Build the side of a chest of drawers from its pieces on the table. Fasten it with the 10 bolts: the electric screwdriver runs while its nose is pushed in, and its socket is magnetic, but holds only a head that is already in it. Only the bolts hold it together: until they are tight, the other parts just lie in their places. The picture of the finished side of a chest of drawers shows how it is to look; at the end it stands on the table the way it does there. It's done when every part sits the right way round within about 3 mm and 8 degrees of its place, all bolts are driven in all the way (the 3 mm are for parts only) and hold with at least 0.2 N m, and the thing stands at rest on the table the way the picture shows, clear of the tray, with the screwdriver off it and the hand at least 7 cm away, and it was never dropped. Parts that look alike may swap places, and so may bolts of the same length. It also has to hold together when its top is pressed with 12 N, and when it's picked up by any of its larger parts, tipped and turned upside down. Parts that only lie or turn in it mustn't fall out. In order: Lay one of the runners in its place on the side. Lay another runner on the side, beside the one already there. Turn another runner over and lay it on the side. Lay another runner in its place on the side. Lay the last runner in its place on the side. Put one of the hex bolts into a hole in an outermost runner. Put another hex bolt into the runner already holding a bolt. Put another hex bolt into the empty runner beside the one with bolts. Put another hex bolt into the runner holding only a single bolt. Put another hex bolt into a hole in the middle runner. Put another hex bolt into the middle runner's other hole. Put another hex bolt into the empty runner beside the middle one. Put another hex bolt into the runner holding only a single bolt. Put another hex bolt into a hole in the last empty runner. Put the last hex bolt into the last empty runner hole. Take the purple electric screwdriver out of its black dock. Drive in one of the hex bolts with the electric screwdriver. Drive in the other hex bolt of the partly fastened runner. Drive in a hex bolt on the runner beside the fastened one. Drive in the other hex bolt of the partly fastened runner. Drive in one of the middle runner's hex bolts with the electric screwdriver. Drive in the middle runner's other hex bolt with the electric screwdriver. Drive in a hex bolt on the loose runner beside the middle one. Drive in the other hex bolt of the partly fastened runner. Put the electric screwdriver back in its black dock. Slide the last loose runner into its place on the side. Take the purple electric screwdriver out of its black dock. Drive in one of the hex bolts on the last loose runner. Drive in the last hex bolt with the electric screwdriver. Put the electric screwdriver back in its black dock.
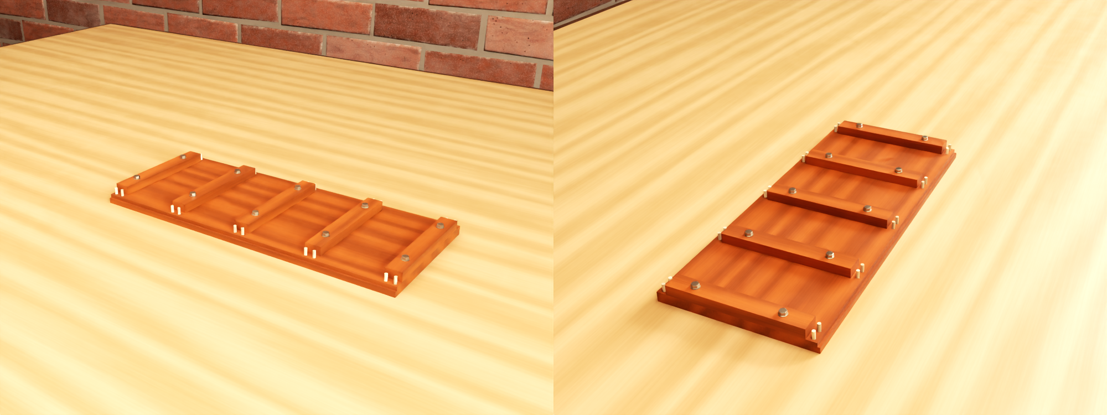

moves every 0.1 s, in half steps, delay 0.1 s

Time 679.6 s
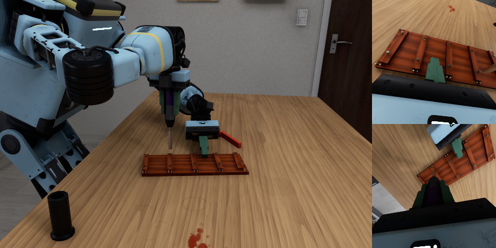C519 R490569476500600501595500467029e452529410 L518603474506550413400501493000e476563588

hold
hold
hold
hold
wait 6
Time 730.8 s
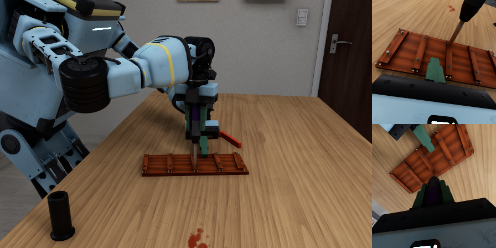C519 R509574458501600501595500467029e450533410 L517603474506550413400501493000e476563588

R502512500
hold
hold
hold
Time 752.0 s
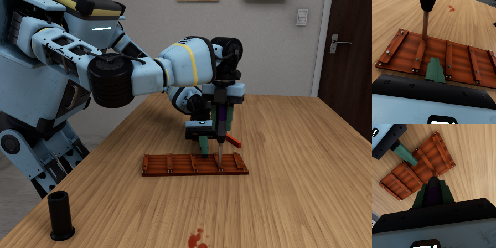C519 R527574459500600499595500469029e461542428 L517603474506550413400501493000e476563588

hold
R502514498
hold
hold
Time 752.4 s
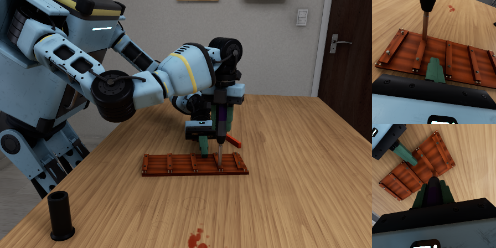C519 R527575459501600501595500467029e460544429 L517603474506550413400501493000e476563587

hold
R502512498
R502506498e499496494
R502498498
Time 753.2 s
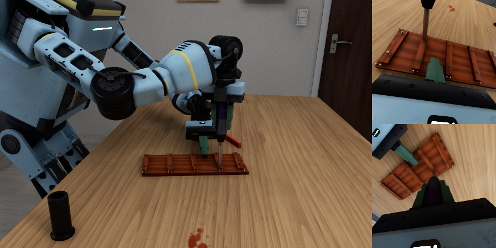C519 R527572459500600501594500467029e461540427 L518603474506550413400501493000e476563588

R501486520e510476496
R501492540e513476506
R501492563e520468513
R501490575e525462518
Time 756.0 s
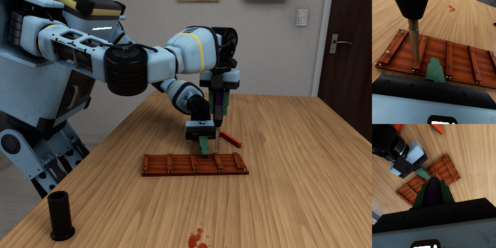C519 R527569478500600501595500467029e468528430 L518603474506550413400501493000e476563587

hold
hold
hold
hold
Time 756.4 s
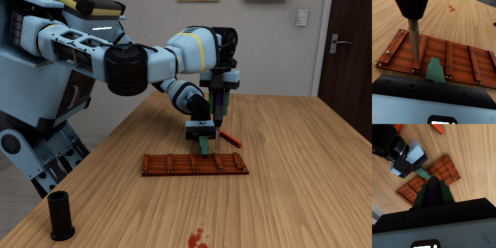C519 R527569478500600501595500467029e468528430 L518603474506550413400501493000e476563587

hold
hold
hold
hold
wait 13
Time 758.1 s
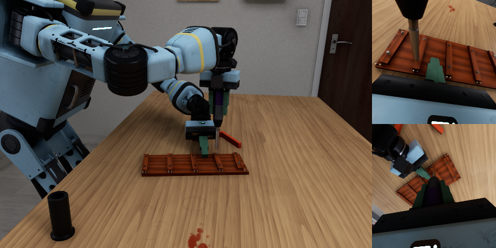C519 R527569478500600501595500467029e468528430 L518603474506550413400501493000e476563587

hold
hold
hold
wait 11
R502500498
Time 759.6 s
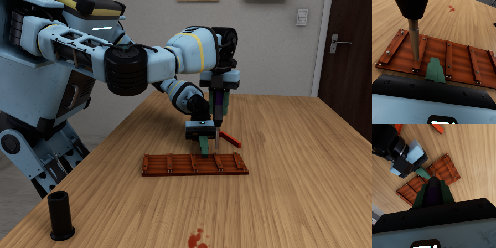C519 R527569478500600501595500467029e468528430 L518603474506550413400501493000e476563587

R501500494
R501502492
R499504492
R499506494
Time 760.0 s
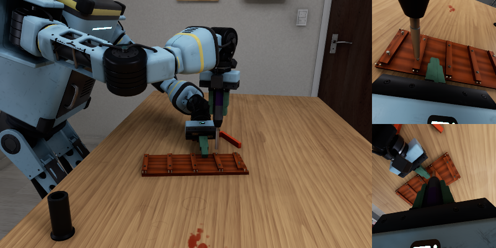C519 R526569477500600501595500467029e467529429 L518603474506550413400501493000e476563587

R501510496
R502512498
R502514500
R502512500
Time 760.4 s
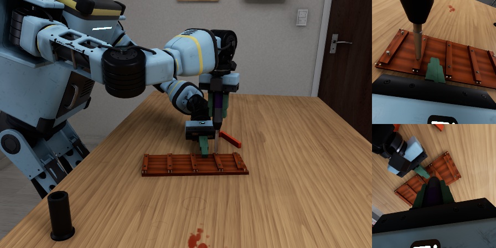C519 R526571476500600501595500467029e466530429 L518603474506550413400501493000e476563587

R504512499
R502514500
hold
R502510500
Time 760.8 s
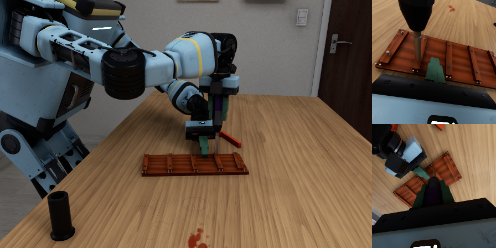C519 R526573476500600501595500467029e466530429 L518603474506550413400501493000e476563587

hold
R502510500
R502510500
hold
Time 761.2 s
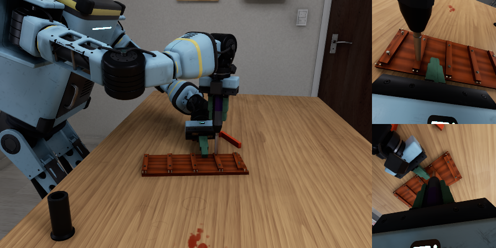C519 R526573476500600500595500467029e466530429 L517603474506550413400501493000e476563587

R502512500
hold
hold
hold
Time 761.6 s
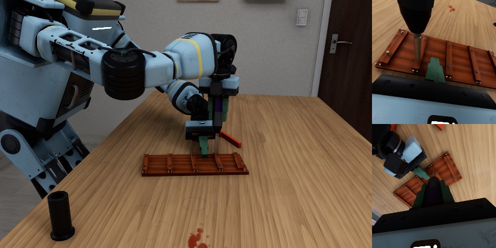C519 R526573476501600500595500467029e466531429 L517603474506550413400501493000e476563587

R502510498
hold
R502512498
hold
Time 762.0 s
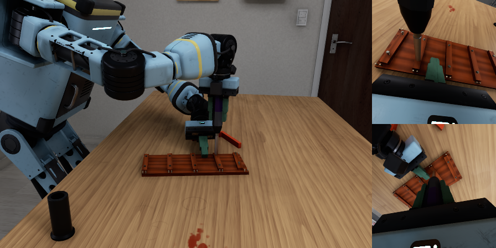C519 R526573476501600501595500467029e466531429 L517603474506550413400501493000e476563587

hold
hold
hold
R502512500
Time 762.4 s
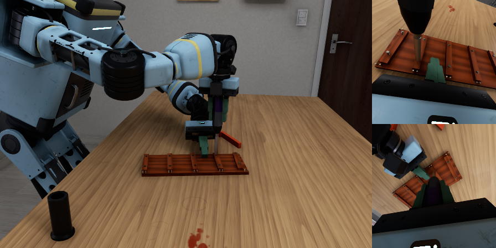C519 R526574476501600501595500467029e466531429 L517603474506550413400501493000e476563587

hold
hold
R502512498
hold
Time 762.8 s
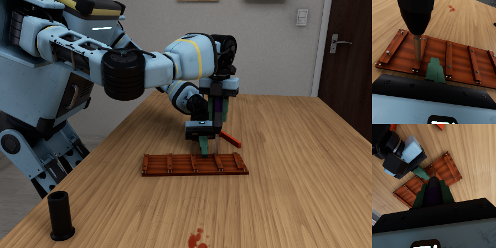C519 R526574476501600500595500467029e466531429 L517603474506550413400501493000e476563587

hold
hold
hold
R502512500
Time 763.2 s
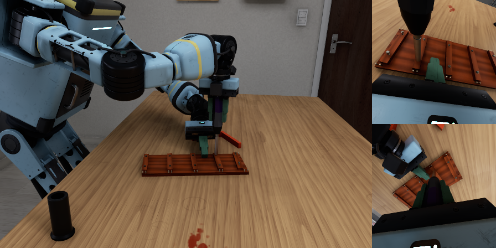C519 R526574476501600501595500467029e466531429 L517603474506550413400501493000e476563587

hold
R502512498
R502512498
hold
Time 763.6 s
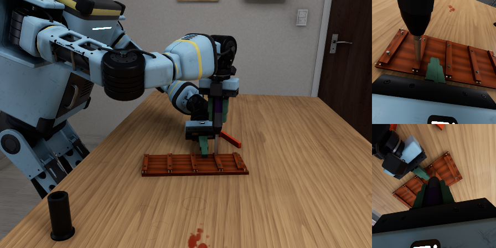C519 R526574476501600501595500467029e466531429 L517603474506550413400501493000e476563587

hold
R502512500
hold
R502514498
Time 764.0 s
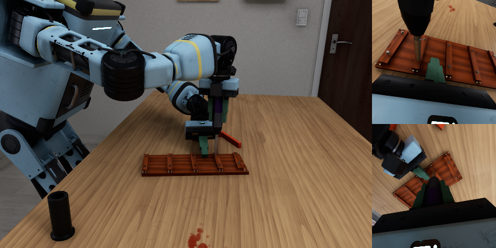C519 R526574476501600500595500467029e466531429 L517603474506550413400501493000e476563587

R502512498
hold
hold
R502512500
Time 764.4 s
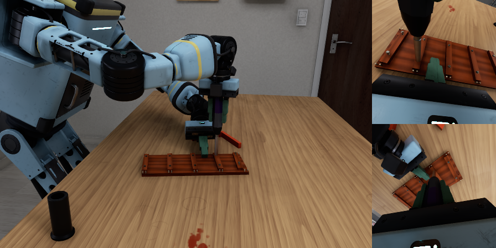C519 R526575476501600501595500467029e466531429 L517603474506550413400501493000e476563587

hold
hold
R502512498
hold
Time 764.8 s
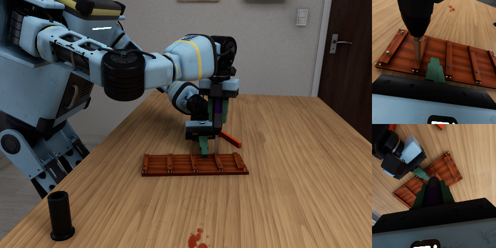C519 R526575476500600500595500468029e466531429 L517603474506550413400501493000e476563587

hold
R502514500
hold
hold
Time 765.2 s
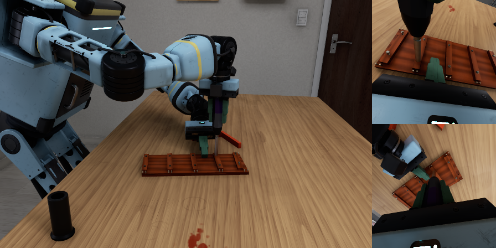C519 R526575476500600501595500467029e466531429 L517603474506550413400501493000e476563587

R502512498
hold
hold
hold
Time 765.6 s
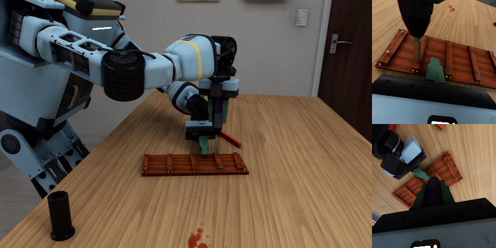C519 R526575476501600501595500467029e466531429 L517603474506550413400501493000e476563587

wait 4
Re484612562
hold
hold
hold
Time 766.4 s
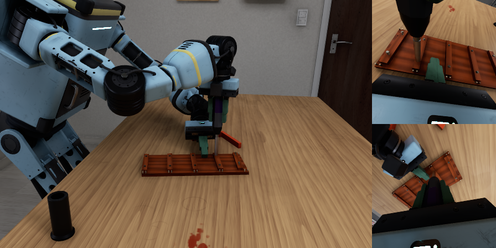C519 R526575477501600500595499468029e464545437 L517603474506550413400501493000e476563587

hold
hold
hold
hold
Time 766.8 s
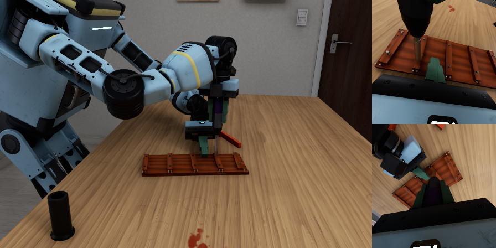C519 R526575476501600501594500467029e464545437 L517603474506550413400501493000e476563587

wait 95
R502506498e501496494
R502498498
R502490500e505484491
R502486500
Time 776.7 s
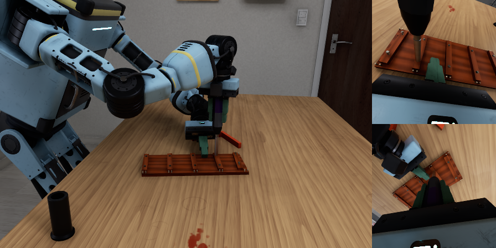C519 R526574476501600501594500467029e465543435 L517603474506550413400501493000e476563588

R502478498e507476491
R500474498e506472487
R497464492e505466481
R487460484500504500500e497464470
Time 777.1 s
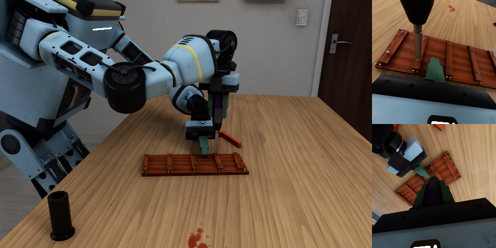C519 R526569476500600500595500467029e466537433 L518603474506550413400501493000e476563588

R472468464500508500500e481464446
R454480447500512500500e465464425
R440486433500514502500e448460411
R433486428500516502500e438450409
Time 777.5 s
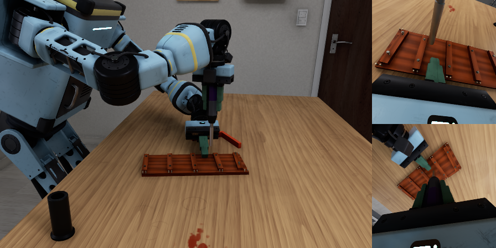C519 R518563468501600500592499461029e459529418 L518603474506550413400501493000e476563588

R432486424502516502500e428448413
R430488425502516502500
R430486425500516502500
R430486425500516502500
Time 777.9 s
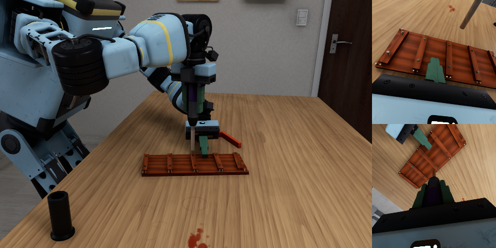C519 R503560452501600501587499451029e443522402 L518603474506550413400501493000e476563588

R432486424500516502500
R432486424500516500500
R432484424500516500500
R430484425500516502500
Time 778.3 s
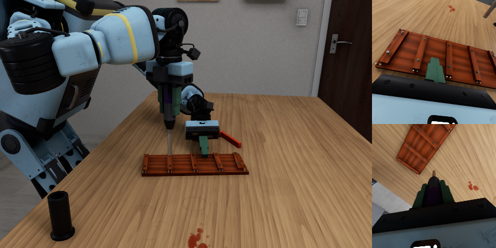C519 R487557437501600501580499441029e423518391 L518603474506550413400501493000e476563588

R432484424500516502500
R433486426500516500500
R433486426500516500500
R433486426500516502500
